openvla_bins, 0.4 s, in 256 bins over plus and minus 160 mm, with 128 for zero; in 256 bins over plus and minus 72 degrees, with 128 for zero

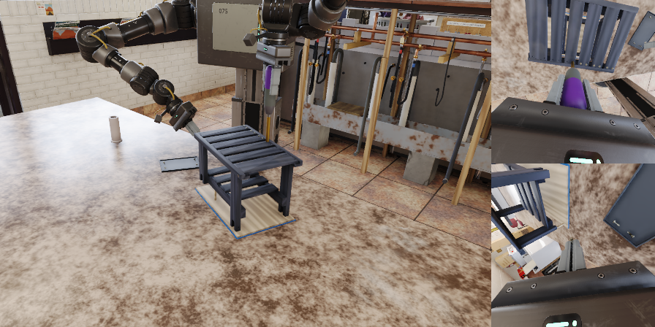R -165 -95 1323, 63 77 -4, -54 48 69, 2. L 68 -209 1030, -6 90 42, -42 -41 81, 33. Base. Camera 624, 3 -90 -44

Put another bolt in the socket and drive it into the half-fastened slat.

136 112 121 81 99 119 0 128 128 128 128 128 128 0 128 128 128
